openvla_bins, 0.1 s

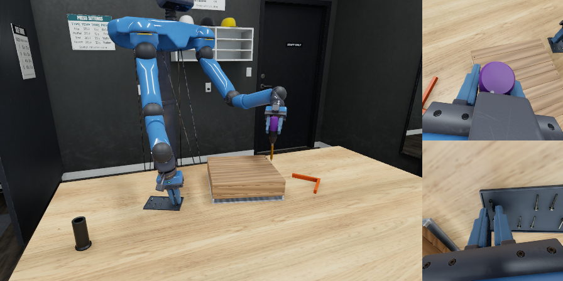R -141 239 1007, 17 88 45, -99 15 7, 12. L 280 -47 1123, -25 83 -51, -94 -9 32, 41. Base. Camera 1317, -1 -95 -30

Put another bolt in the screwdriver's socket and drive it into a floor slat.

128 128 128 128 128 128 32 128 128 128 128 128 128 84 128 128 128
